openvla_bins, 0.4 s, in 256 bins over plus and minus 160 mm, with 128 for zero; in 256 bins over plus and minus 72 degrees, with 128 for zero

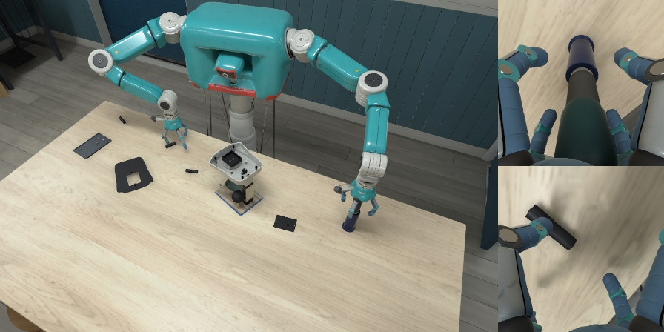R -342 -132 1549, 1 67 74, 81 -44 39, 75, tips 0 -44 124, 96 0 109, 0 45 123, -95 0 110. L 373 138 1142, 2 67 74, -80 -44 41, 83, tips 0 48 123, 49 0 123, 0 -48 123, -49 0 123. Base. Camera 1079, -1 -67 -74

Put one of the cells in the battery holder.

111 139 115 128 128 128 154 128 127 127 128 128 128 128 128 128 128 128 128 128 128 128 128 128 128 169 128 128 128 128 128 128 128 128 128 128 128 128 128 128 128
